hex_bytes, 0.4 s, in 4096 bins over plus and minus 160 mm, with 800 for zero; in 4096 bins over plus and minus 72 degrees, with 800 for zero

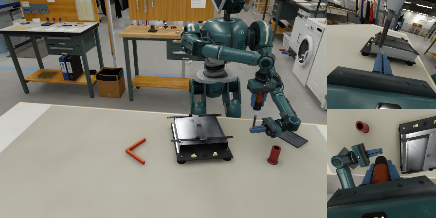R 429 569 943, 0 100 0, -99 0 -12, 34. L 435 721 941, -99 9 -11, -11 0 99, 2. Base. Camera 822, -1 53 85, 100 2 0

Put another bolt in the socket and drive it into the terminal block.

800800800800800800FFF800800800800800800FF0800800800
